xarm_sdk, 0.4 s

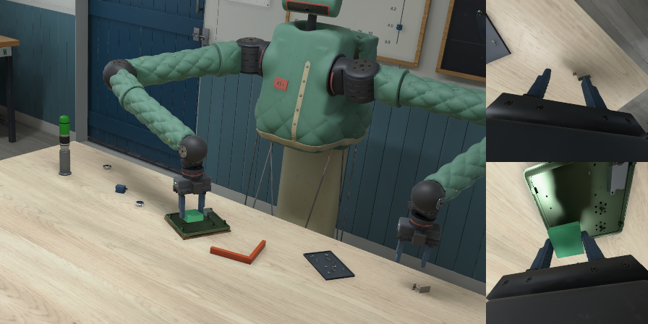R 713 11 67, 4 8 -100, -90 44 0, 53. L 533 666 87, -8 -6 -99, -40 92 -3, 60. Base. Camera 2083 1066 898, -79 -51 -35, -57 82 9
right.set_servo_cartesian([712.9, 10.6, 66.9, 180.0, 5.3, -116.1])
right.set_gripper_position(413)
left.set_servo_cartesian([533.3, 666.0, 86.9, -178.5, -5.7, -156.7])
left.set_gripper_position(462)
base.move(0.0, 0.0, 0.0)

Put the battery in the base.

right.set_servo_cartesian([715.2, 7.9, 44.9, 180.2, 4.7, -116.0])
right.set_gripper_position(361)
left.set_servo_cartesian([517.9, 710.6, 52.2, -179.7, -0.2, -149.7])
